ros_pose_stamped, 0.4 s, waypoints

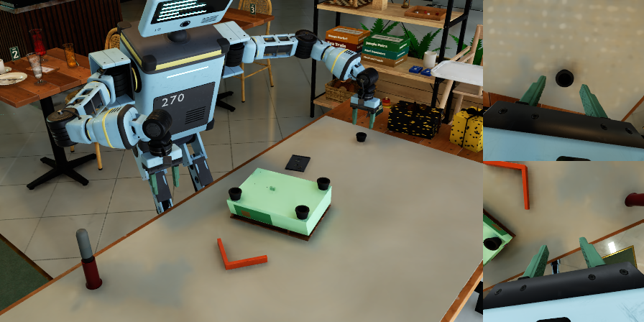R 522 -297 231, 0 0 -100, 0 -100 0, 60. L 385 691 88, -1 0 -100, -95 -32 1, 66. Base. Camera 1729 -794 1060, -73 47 -51, 56 83 -4
right_pose: {position: {x: 0.5219, y: -0.2974, z: 0.2306}, orientation: {x: 1.000, y: -0.001, z: 0.001, w: 0.002}}
right_gripper: {position: 0.0596}
left_pose: {position: {x: 0.3846, y: 0.6912, z: 0.0877}, orientation: {x: 0.813, y: -0.583, z: -0.001, w: 0.003}}
left_gripper: {position: 0.0657}
base: {forward: 0.0000, left: 0.0000, turn_left: 0.000}

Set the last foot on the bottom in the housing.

right_pose: {position: {x: 0.5218, y: -0.2974, z: 0.2303}, orientation: {x: 1.000, y: -0.001, z: 0.001, w: 0.002}}
left_pose: {position: {x: 0.3828, y: 0.6921, z: 0.0799}, orientation: {x: 0.815, y: -0.579, z: -0.001, w: 0.003}}
left_gripper: {position: 0.0617}
base: {forward: 0.0001, left: 0.0001, turn_left: 0.000}
